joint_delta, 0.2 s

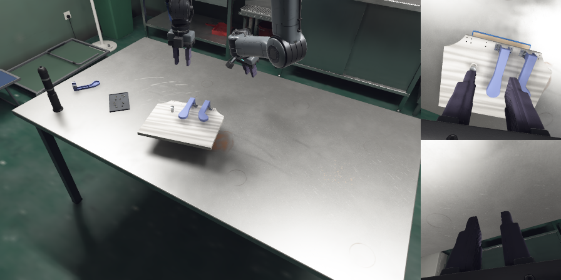R joints -11 13 -22 90 39 -63 37, 382 -308 183, 27 -33 -90, 77 64 0, 27. L joints 69 8 -112 100 -69 -24 -17, 298 0 296, -1 0 -100, -32 -95 0, 38. Torso joints 732. Base. Camera -831 2 900, 73 -8 -68, -10 -100 1

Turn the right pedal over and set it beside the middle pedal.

R502499498499502499500500 L500503500502501500498500 B527527549
